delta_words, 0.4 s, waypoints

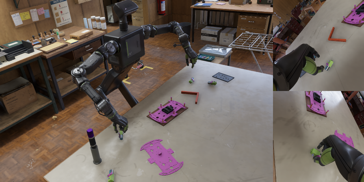R -187 963 1128, -16 99 -3, 98 16 10, 19, tips 15 23 124, 15 70 125, 6 43 75, -10 40 66, -21 39 59. L 353 847 1724, 0 100 0, -51 0 86, 22, tips 15 -21 125, 15 -72 126, 6 -43 74, -10 -40 66, -21 -39 59. Base. Camera 1759, -5 52 85, 100 9 0

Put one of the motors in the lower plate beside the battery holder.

R left 3 down 10 near 1 tipaway 0 close 1t500500500i500500500m500500500r500500499l500500500 L right 0 tipaway 0 close 1t500499500i500500500m500500500r500500500l500500500 B500499500
